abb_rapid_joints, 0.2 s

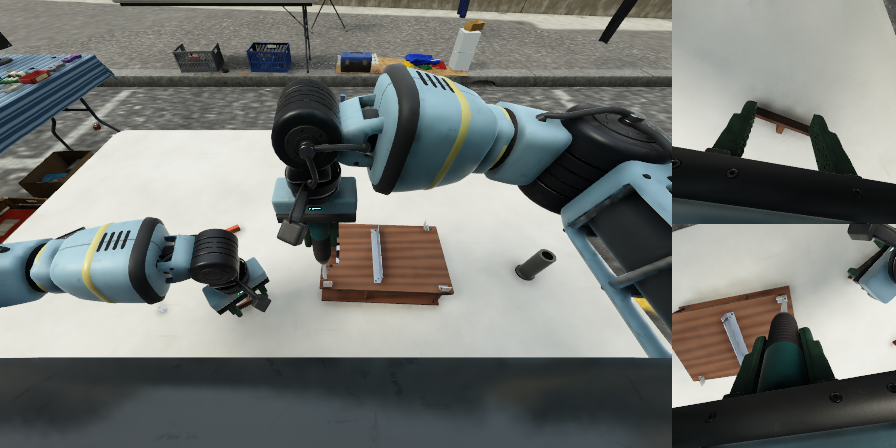R joints 110 9 -83 102 -89 97 93, 393 26 269, 1 -2 -100, 0 100 -2, 32. L joints 88 49 -99 122 64 -77 118, 360 198 58, 0 0 -100, -64 77 0, 56. Torso joints 460. Base. Camera 156 0 610, 62 0 -78, 0 -100 0
T_ROB_R: MoveAbsJ [109.8,9.4,-83.4,102.4,-88.8,97.3,93.1], vmax, fine, tool0;
T_ROB_R: g_MoveTo 32.4;
T_ROB_L: MoveAbsJ [88.5,48.8,-98.8,122.4,64.2,-76.9,117.5], vmax, fine, tool0;
T_ROB_L: g_MoveTo 55.8;
Set_torso [460.2];
Set_base [0.0,0.0,0.0];

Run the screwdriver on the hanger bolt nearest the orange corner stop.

T_ROB_R: MoveAbsJ [109.4,9.4,-83.7,102.3,-89.4,96.9,93.0], vmax, fine, tool0;
T_ROB_R: g_MoveTo 0.0;
